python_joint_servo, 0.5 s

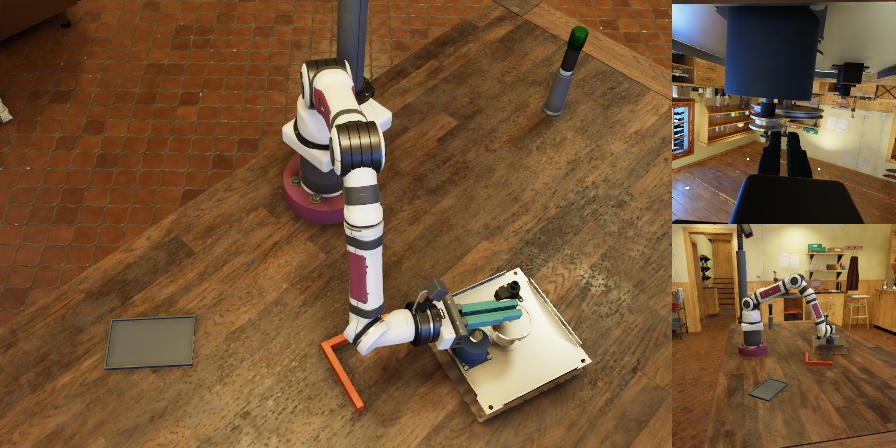R joints 35 60 95 50 102 -7, 464 -36 897, 49 86 -15, -87 50 0, 6. Camera 673 -657 1880, -42 44 -79, 70 71 2
arm.servo_j([0.618, 1.048, 1.654, 0.868, 1.778, -0.114])
arm.gripper.move(0.006)

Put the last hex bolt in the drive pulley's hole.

arm.servo_j([0.619, 1.068, 1.642, 0.868, 1.777, -0.121])
arm.gripper.move(0.004)
